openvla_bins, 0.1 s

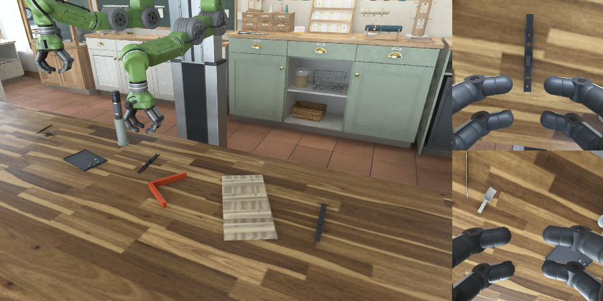R -683 -315 1310, 2 89 46, 100 -1 -2, 26, tips 18 -21 130, 18 21 131, -18 21 131, -18 -21 130. L -286 -69 1146, 2 89 46, -96 -11 26, 26, tips 19 21 130, 18 -21 131, -18 -21 130, -18 20 130. Base. Camera 589, -1 -89 -46

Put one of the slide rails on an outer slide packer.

128 128 128 128 128 128 53 128 128 128 128 128 128 128 128 128 128 128 128 128 142 135 128 128 128 52 128 128 128 128 128 128 128 128 128 128 128 128 128 128 128
